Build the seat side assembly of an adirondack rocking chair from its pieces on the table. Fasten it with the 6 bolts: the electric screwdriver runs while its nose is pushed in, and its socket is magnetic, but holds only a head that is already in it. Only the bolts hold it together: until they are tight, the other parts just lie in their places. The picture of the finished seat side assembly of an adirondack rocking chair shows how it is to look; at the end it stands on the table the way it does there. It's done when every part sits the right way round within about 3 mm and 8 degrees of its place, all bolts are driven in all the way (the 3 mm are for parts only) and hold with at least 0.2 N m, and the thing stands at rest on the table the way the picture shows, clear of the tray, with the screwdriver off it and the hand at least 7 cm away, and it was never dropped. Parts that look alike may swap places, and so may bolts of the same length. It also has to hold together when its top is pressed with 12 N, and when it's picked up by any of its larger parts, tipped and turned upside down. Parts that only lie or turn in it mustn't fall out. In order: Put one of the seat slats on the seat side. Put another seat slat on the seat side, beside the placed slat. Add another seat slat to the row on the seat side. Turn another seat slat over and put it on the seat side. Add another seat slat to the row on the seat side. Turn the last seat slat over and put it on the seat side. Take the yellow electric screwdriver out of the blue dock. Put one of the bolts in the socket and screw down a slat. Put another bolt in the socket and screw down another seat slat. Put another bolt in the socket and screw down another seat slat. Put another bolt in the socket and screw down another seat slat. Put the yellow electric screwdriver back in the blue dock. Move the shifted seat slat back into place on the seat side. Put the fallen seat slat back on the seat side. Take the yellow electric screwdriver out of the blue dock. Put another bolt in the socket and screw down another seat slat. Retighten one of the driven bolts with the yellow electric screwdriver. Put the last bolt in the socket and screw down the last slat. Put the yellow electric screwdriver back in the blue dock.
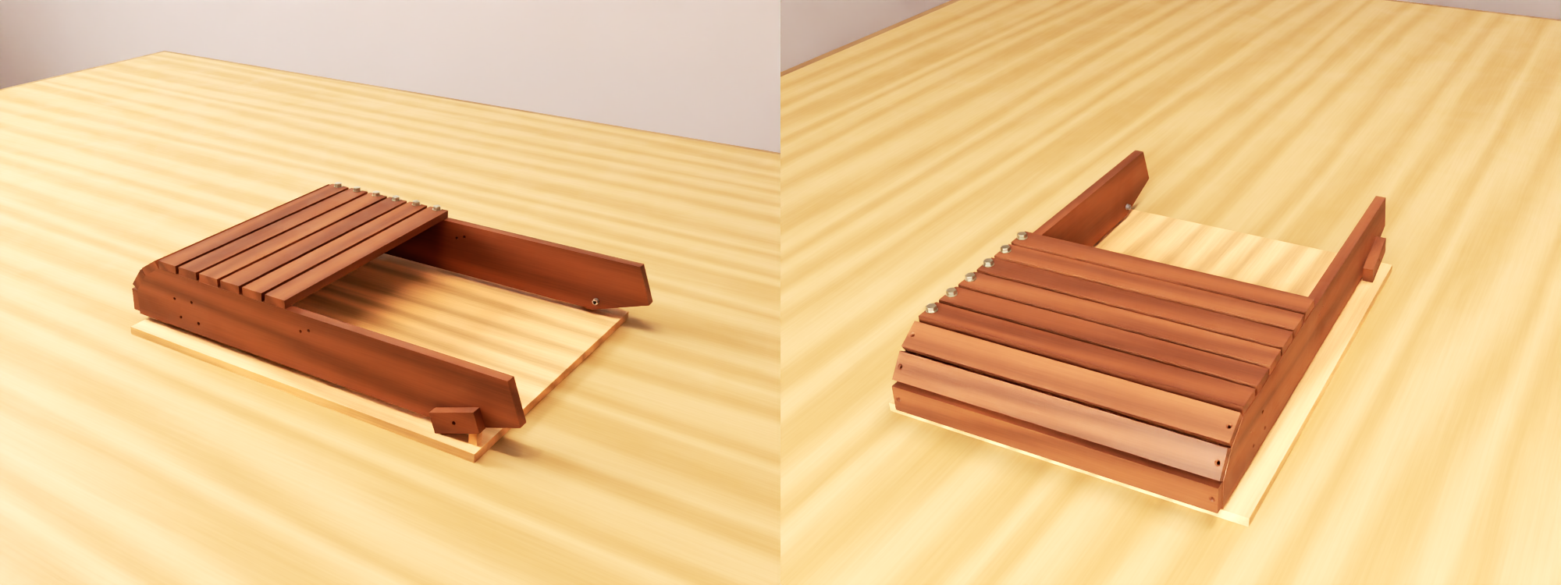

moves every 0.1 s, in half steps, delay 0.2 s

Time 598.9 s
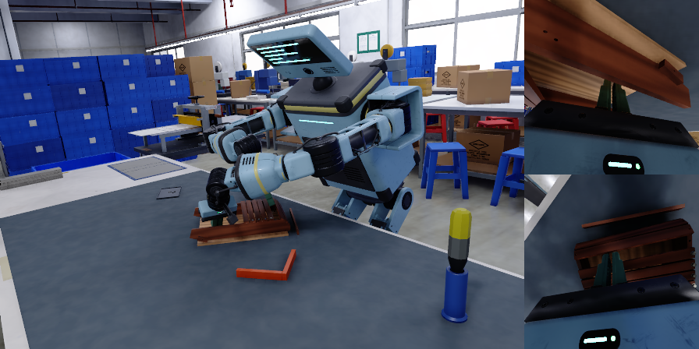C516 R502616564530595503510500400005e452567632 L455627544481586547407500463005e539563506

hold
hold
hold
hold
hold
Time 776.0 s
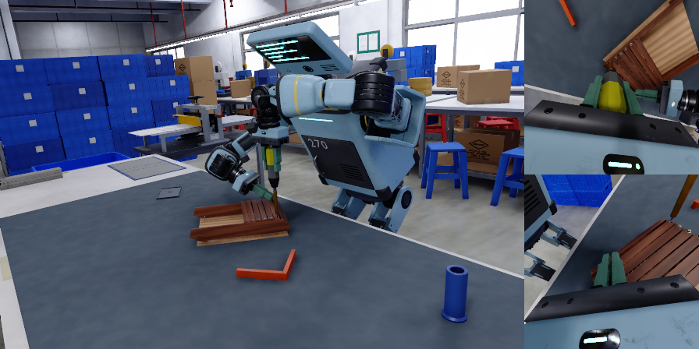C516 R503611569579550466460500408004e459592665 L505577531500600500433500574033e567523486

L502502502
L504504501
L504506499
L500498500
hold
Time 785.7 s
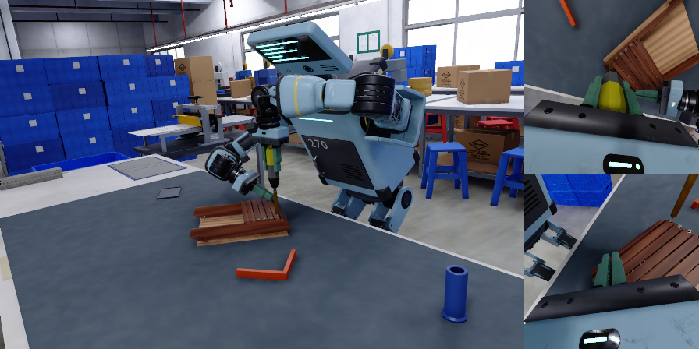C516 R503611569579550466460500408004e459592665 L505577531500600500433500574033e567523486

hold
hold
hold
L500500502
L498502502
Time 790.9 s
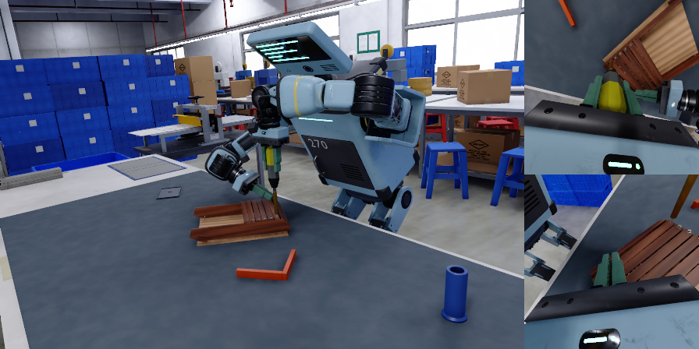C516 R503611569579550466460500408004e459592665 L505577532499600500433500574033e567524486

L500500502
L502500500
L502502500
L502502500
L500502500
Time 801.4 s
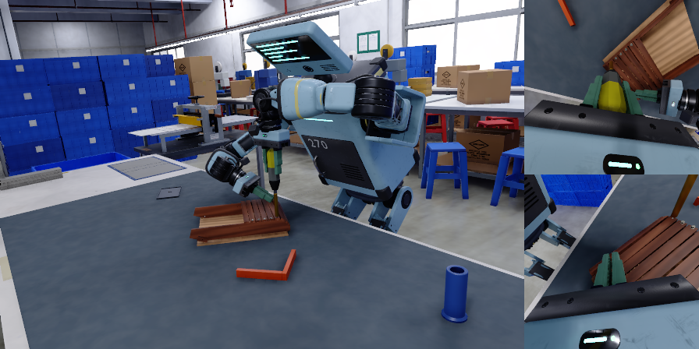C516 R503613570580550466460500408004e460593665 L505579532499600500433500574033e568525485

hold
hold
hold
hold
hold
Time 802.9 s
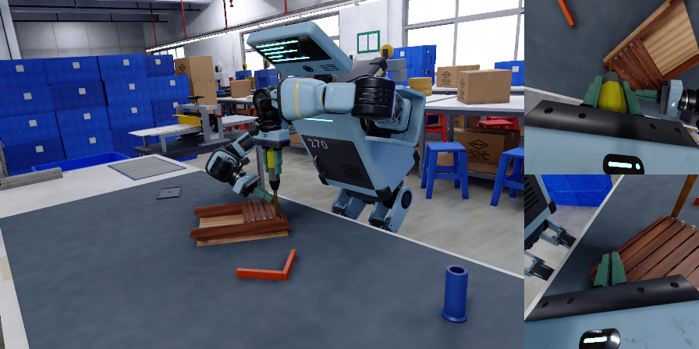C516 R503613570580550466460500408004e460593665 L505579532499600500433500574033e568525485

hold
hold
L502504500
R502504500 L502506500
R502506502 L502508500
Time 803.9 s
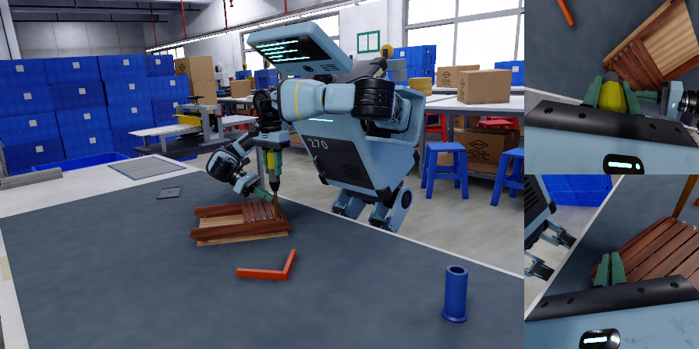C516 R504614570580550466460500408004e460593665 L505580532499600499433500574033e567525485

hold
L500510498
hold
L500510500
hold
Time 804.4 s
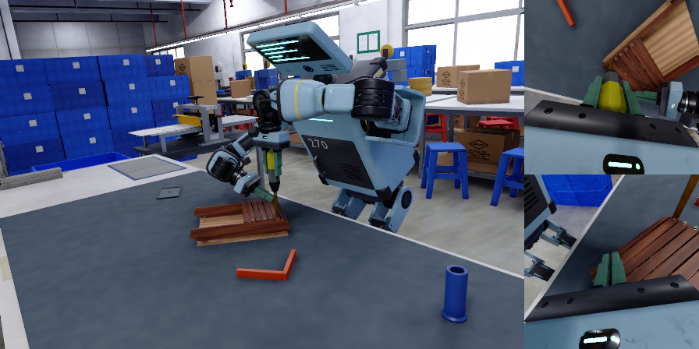C516 R504614570580550466460500408004e460593665 L505580532499600499433500574033e567526485

hold
hold
hold
hold
hold
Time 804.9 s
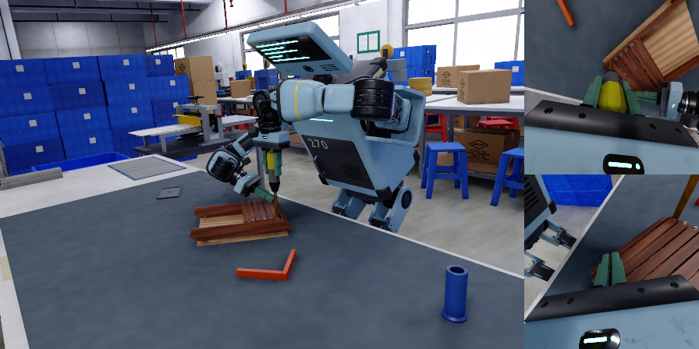C516 R504614570580550466460500408004e460593665 L505580532499600499433500574033e567526485

hold
hold
L500508500
hold
hold
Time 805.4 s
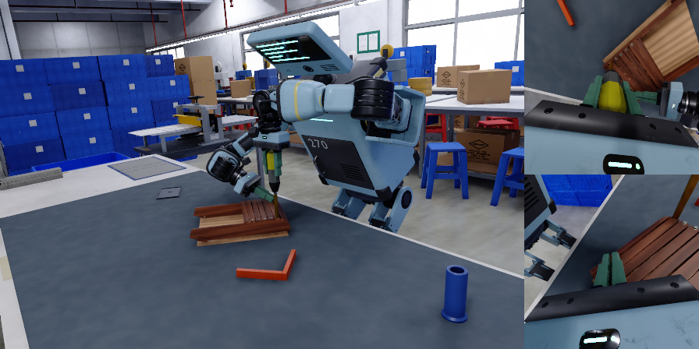C516 R504614570580550466460500408004e460593665 L505580532499600499433500574033e567526485

L500510500
hold
hold
L500510498
hold
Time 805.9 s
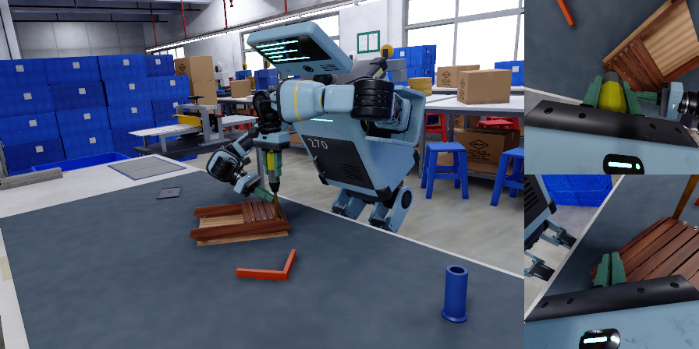C516 R504614570580550466460500408004e460593665 L505580532499600499433500574033e567526485

hold
L500510500
hold
L500510500
hold
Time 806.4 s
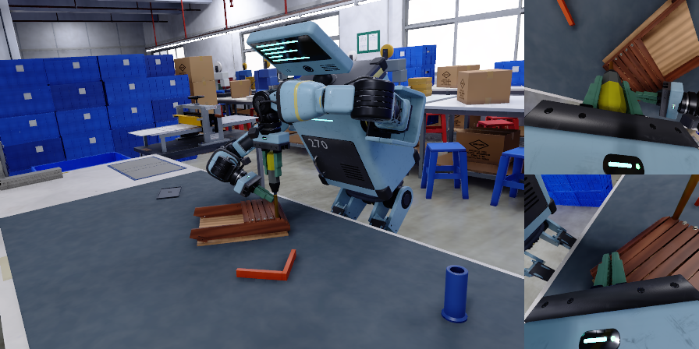C516 R504614570580550466460500408004e460593665 L505581532499600499433500574033e567526485

hold
hold
L500510500
hold
hold
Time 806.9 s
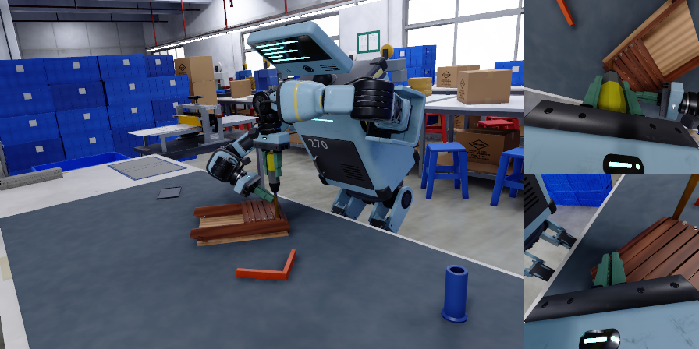C516 R504614570580550466460500408004e460593665 L505581532499600499433500574033e567526485

L500510498
hold
L500510500500502500500
hold
hold
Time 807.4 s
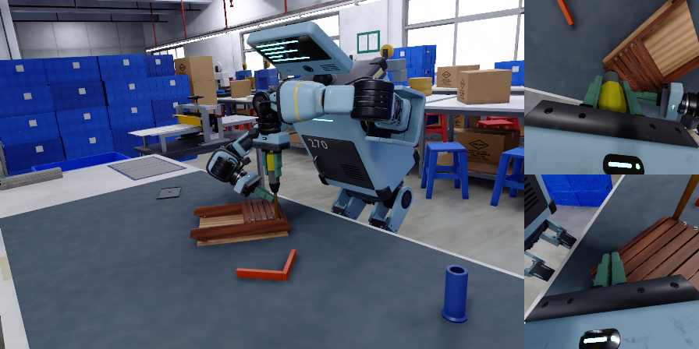C516 R504613570580550466460500408004e460593665 L505581532499600499433500574033e567526485

hold
hold
hold
hold
hold
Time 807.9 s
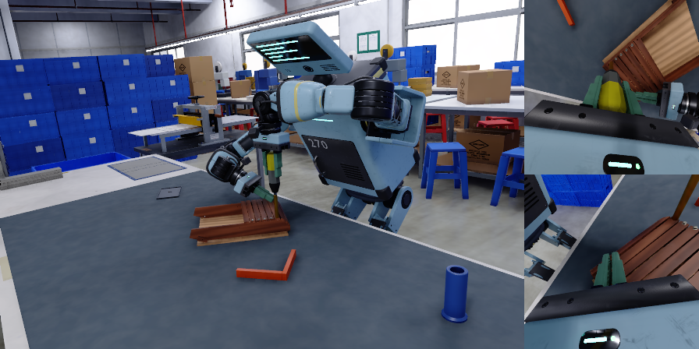C516 R504613570580550466460500408004e460593665 L505581532499600499433500574033e567526485

hold
hold
hold
hold
hold
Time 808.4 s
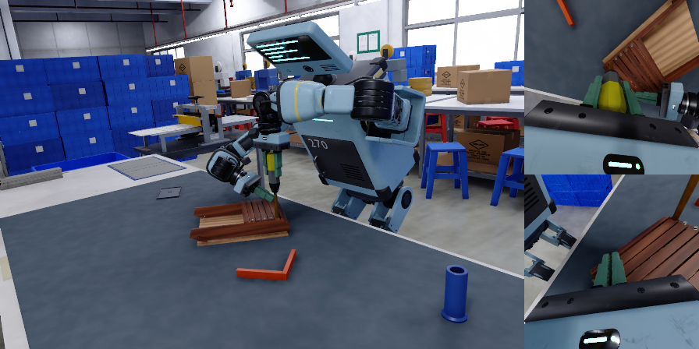C516 R504613570580550466460500408004e460593665 L505581532499600499433500574033e567526485

hold
hold
hold
hold
hold
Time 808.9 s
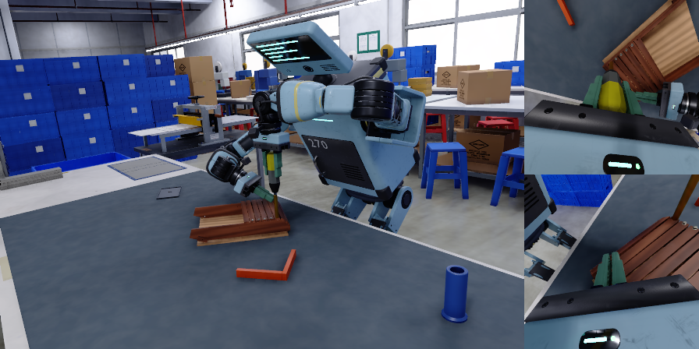C516 R504613570580550466460500408004e460593665 L505581532499600499433500574033e567526485

hold
hold
hold
R500506500 L500508500
R500508500 L502504500
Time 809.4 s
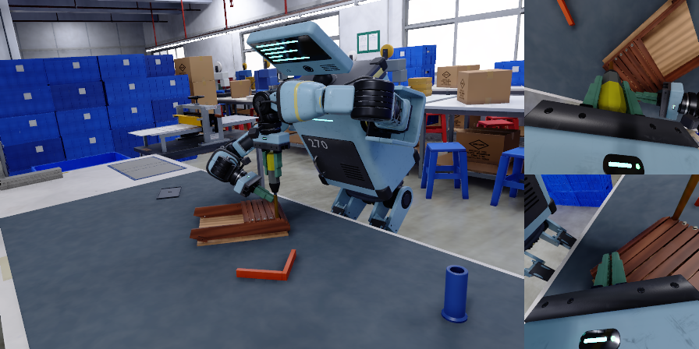C516 R504613570580550466460500408004e460593665 L505581532499600499433500574033e567526485

R500510500 L502500500
L500492500
L498486500
L500480500
R498504502 L500466498
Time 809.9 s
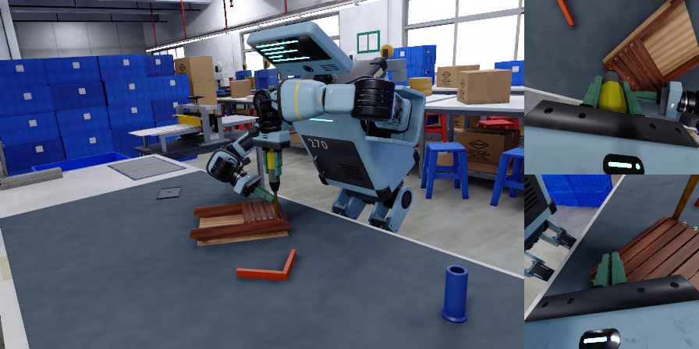C516 R504614570580549465460500408004e460593665 L505580532499600499433500574033e567526485

R493488506 L499454496
R482472510502500502500 L495444487
R467458519509504502500 L492438463e515472503
R454462534519510502500 L489436441
R440478552531518503500 L487438429500500500500
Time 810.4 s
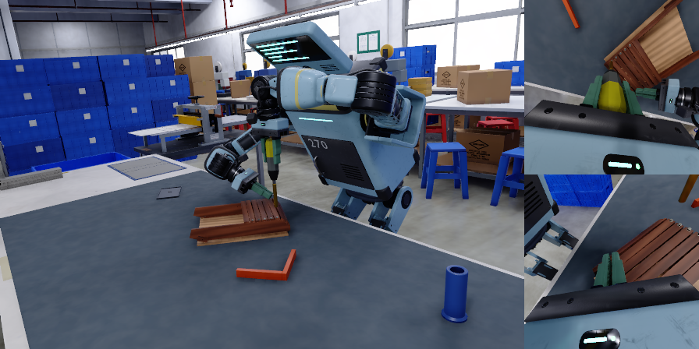C516 R501610571579550466460501408004e459592666 L505569529499600500433500574033e568522486

R428494565542526503504 L488446433
R420500573546530504500 L486452446
R414502576546532504500 L488462464
R414504576546534504500e497446554 L495480485
R416504576544536505503
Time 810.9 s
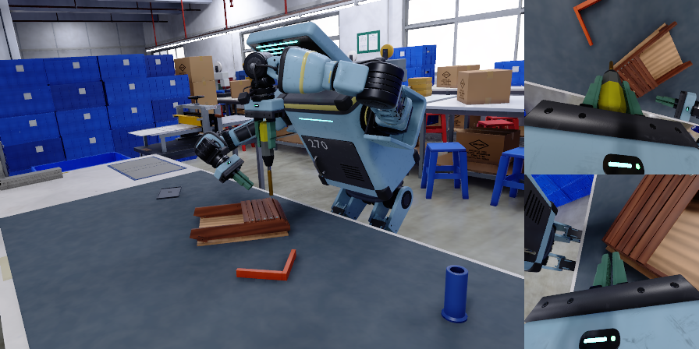C516 R480605589569566470438532428006e455577682 L501553512500600500433500574033e572517486

R416506576542536507500 L500500500
R418508575541538508500
R414506576539540508500
R414504576537542510500
R416502574535542511500
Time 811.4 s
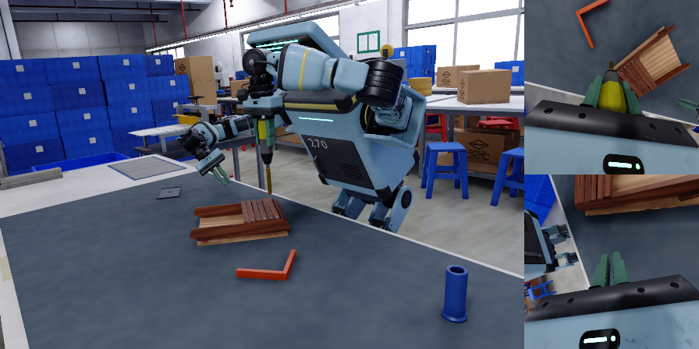C516 R457607610554581476417548471008e456566694 L501553512500600500433500574033e572516486

R418502573533542511506
R419502571533544511500
R417502571531546512500
R415506572528548514500
R417508571526548515500
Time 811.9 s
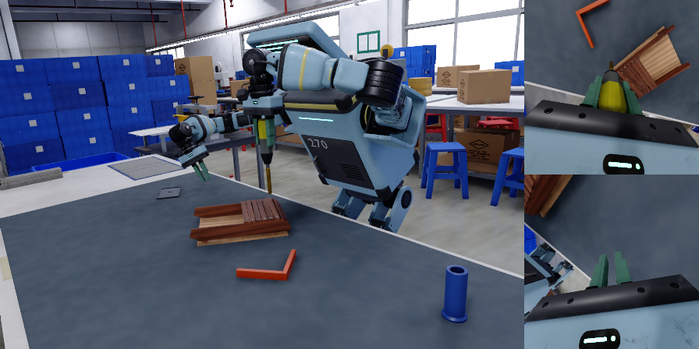C516 R434607630537592484411540523014e459560701 L501553512500600500433500574033e572516486

R415504572524548515500
R413500572522548516500e501484506
R415502570520550516500
R417502569518550519500
R418502573516550519500
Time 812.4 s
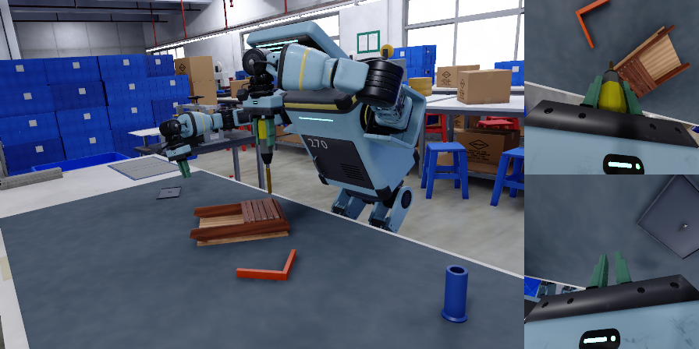C516 R413608648520598491426521564014e460557704 L501553512500600500433500574033e572516486

R424506572514548519500
R434522562512542518500
R450534542507530513500
R473538518504514507500
R494532501
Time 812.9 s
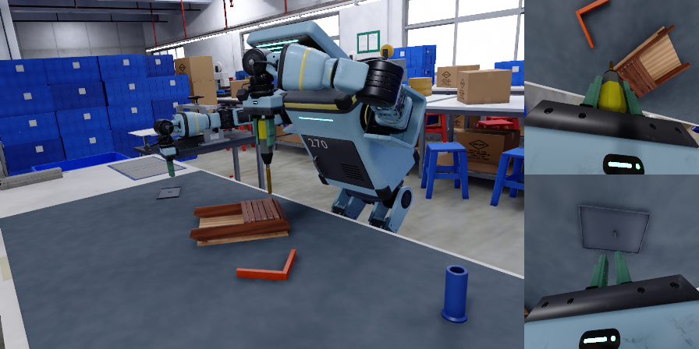C516 R392612667502600500461501592014e459557703 L501553512500600500433500574033e572516486

R502516498500500502500
hold
hold
hold
hold
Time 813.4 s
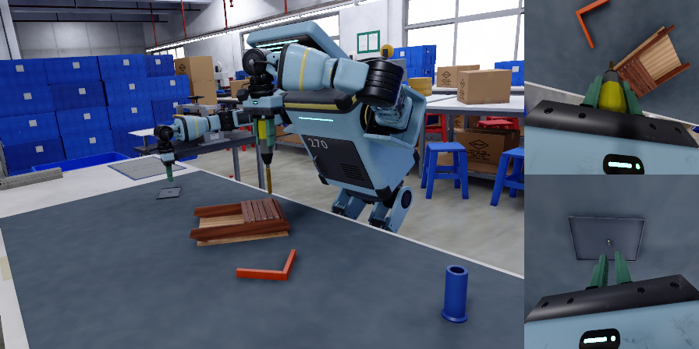C516 R391616667500600500463500593014e459558703 L501553512500600500433500574033e572516486

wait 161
R500488500
R500474500
R502468500500498500500 L499502506
R505472497500496498500 L499510516
R524482480497486495500 L497522535
R546494459494472489500 L493534553
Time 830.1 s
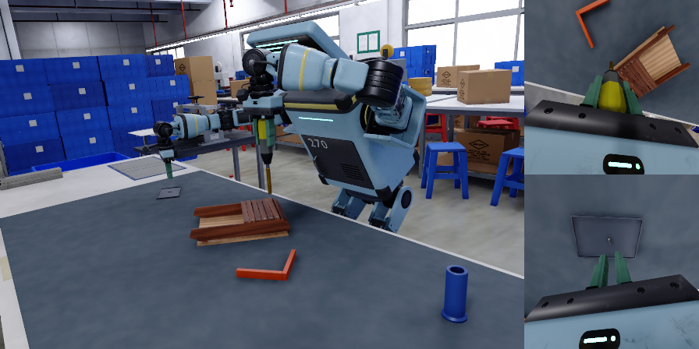C516 R391612667500600500462500593014e459557703 L501553512500600500433500574033e571517486

R563500443490460484500 L491544561
R572500437488454482503 L491548561e472510512
R577500430486452483500e500500500 L492550549
R582500425484452483495 L497548533500502500500
R582500425480452484500 L501538516
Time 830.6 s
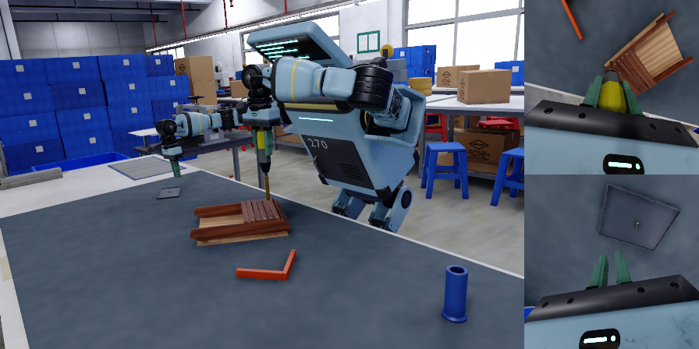C516 R406610654513599495435513575017e460557704 L499565527500600499433500574033e564520489

R583506429478452482494 L503530505
R581502429478454484500 L502514502
R582502425476454485500
R578500424475456487500 L500498500
R574500425473456488500
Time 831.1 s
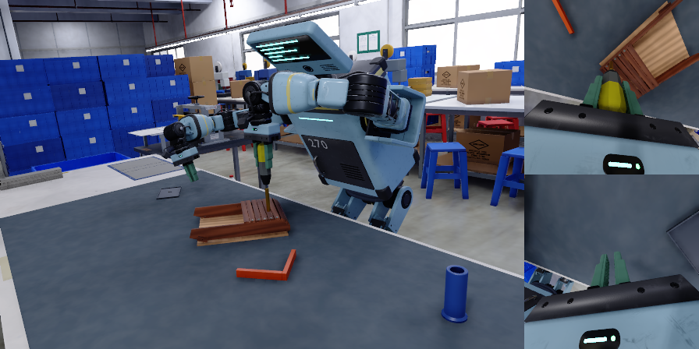C516 R426610636530595488414532540011e459559702 L499574530500600499434500575033e563523488

R574498427471456488503e489514476
R575498432469458488500
R575496432467460491496
R575496430465460491500
R576496428465462491500
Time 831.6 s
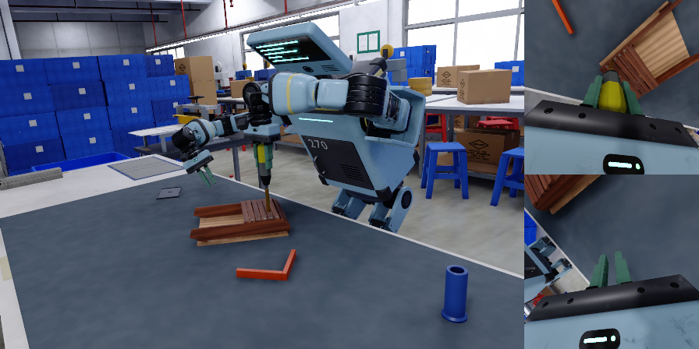C516 R449610614549585480413547487011e456565694 L499574530500600499434500575033e563523488

R578494426463464492500
R578494426461464492500
R575496429459464492500
R571498431460466494503
R575500429458468495503
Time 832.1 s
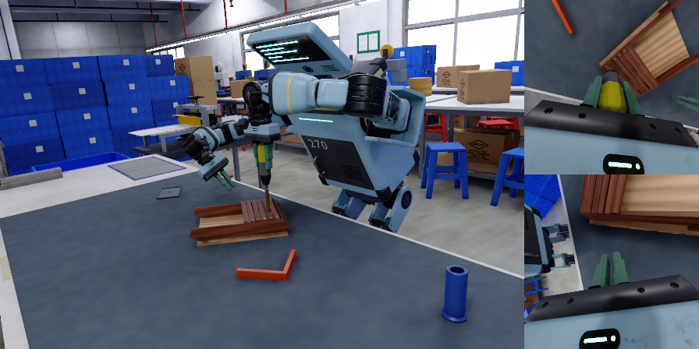C516 R471609594564572473429541442009e454575682 L499574530500600499434500575033e563523488

R575500429458470495496e507540447
R575498432456472495495
R567496440458476497500
R556500449462480496500
R536508466475486497500
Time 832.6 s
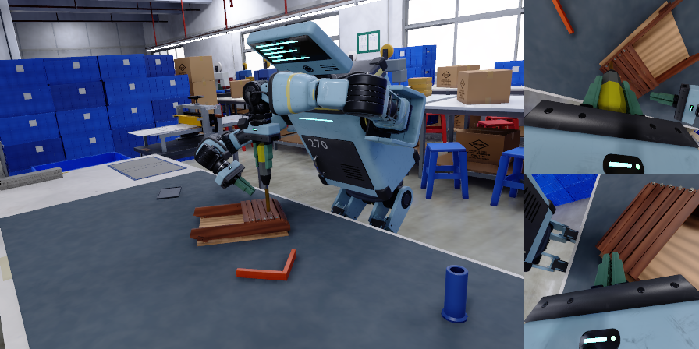C516 R489608577575558468451517415003e456584671 L499573530500600499434500575033e563523488

R517520486490494500500
R506516499
R502508502
hold
R500500500
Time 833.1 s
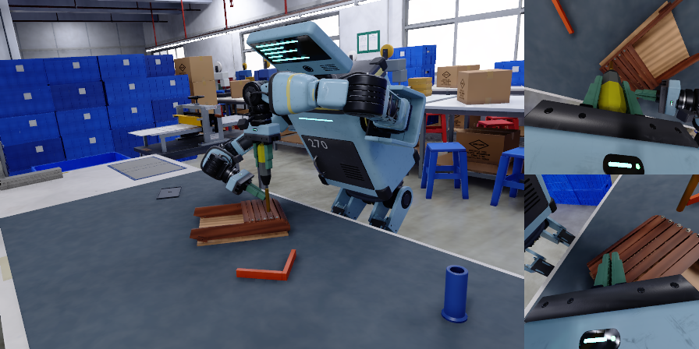C516 R498611569579551466461500408003e459591664 L499574530500600499434500575033e563523488

hold
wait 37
R500502500 L502502502
R500506500498500498500 L505508503
R502508500 L505514505
R500506498500500500500 L507518505
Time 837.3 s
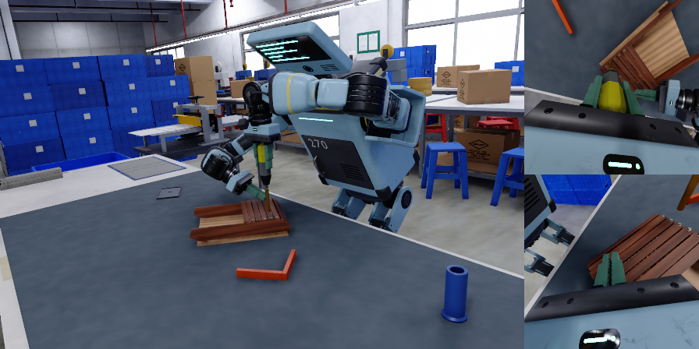C516 R498611569579551466460500408003e459591665 L499574530500600499434500575033e563523488

R500506500 L507516503
R500506500 L504510501
R500506500 L502506500
R500506500
R500506498 L498500500
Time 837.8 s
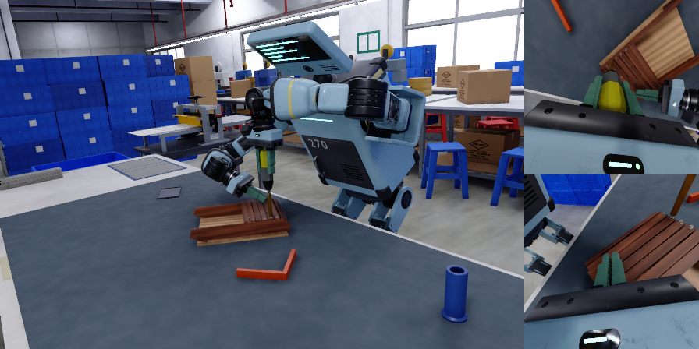C516 R498613569579550466460500408003e460592665 L500578531500600499434500575033e564525487

L498500500
hold
hold
hold
hold
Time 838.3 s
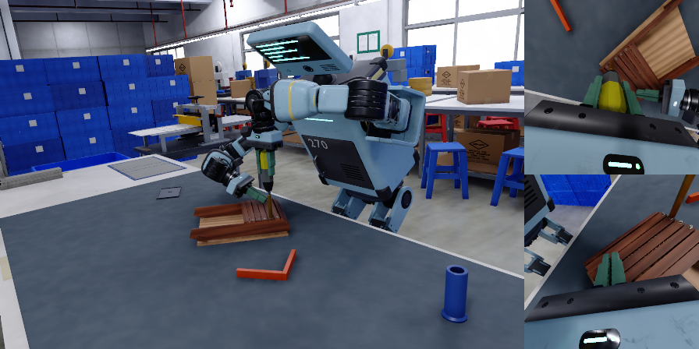C516 R498613569580550466460500408003e460593664 L500579531500600499434500575033e564526487

R500508502
hold
hold
hold
hold
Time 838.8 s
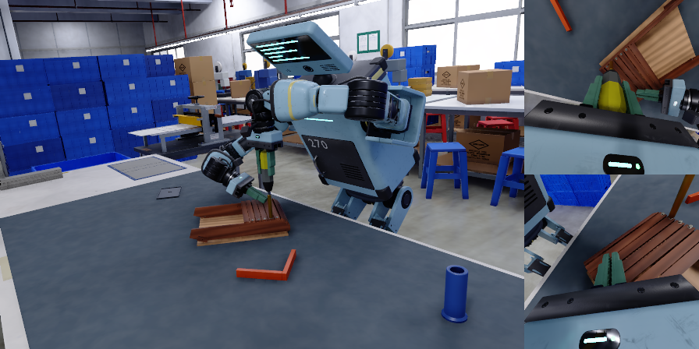C516 R498613569580549465460500408003e460593664 L500579531500600499434500575033e564526487

hold
hold
hold
L500500500
L500502502
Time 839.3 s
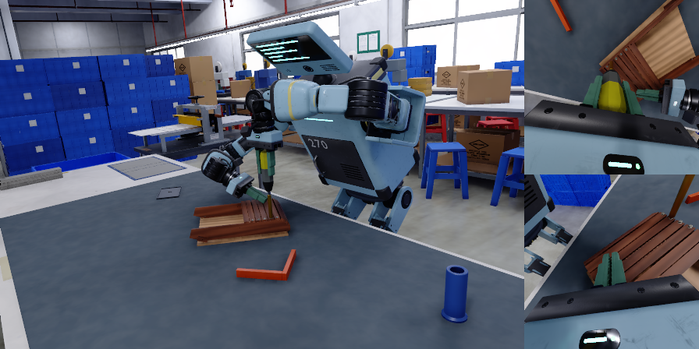C516 R498614569580549465460500408003e460593664 L500579531500600499434500575033e564526487

L500504502
L498506502
L498508500
L498508500
L500508500
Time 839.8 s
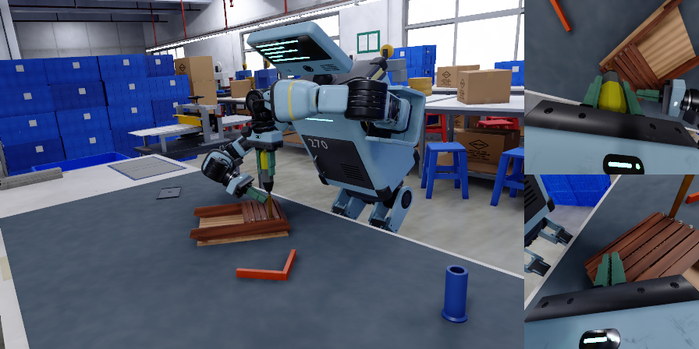C516 R498614569580549465460500408003e460593664 L500579531499600499434500575033e563526487

L500508498
L500510498
hold
L500508498
L500508498
